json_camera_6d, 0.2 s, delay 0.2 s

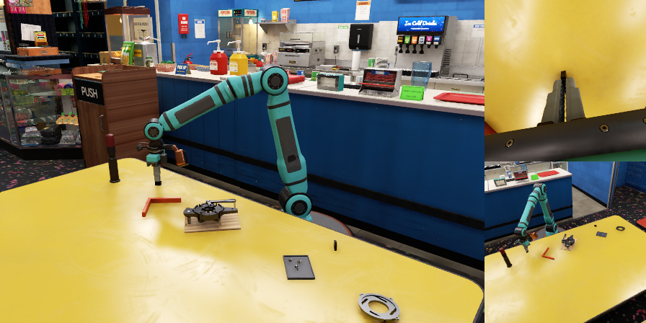R -378 75 1714, -1 95 32, 14 -31 94, 5. Base. Camera 1424, 0 -95 -33
{"arm": {"position": [-0.378, 0.075, 1.714], "rotation": [-0.990, -0.053, 0.129, 0.139, -0.313, 0.939], "gripper": 0.005}, "base": [0.000, 0.000, 0.000]}

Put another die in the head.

{"arm": {"position": [-0.374, 0.031, 1.694], "rotation": [-0.983, -0.061, 0.171, 0.182, -0.305, 0.935], "gripper": 0.000}, "base": [0.000, 0.000, 0.000]}
